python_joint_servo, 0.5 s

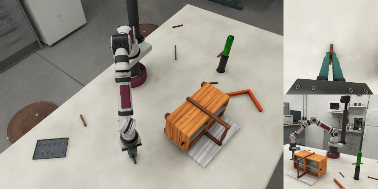R joints 48 55 81 -13 51 -29, 319 -356 13, 0 -1 -100, 53 85 -1, 9. Camera 645 -603 921, -44 45 -78, 77 64 -6
arm.servo_j([0.837, 0.958, 1.420, -0.235, 0.887, -0.509])
arm.gripper.move(0.009)

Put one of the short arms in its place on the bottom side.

arm.servo_j([0.807, 0.868, 1.423, -0.252, 0.950, -0.571])
arm.gripper.move(0.005)
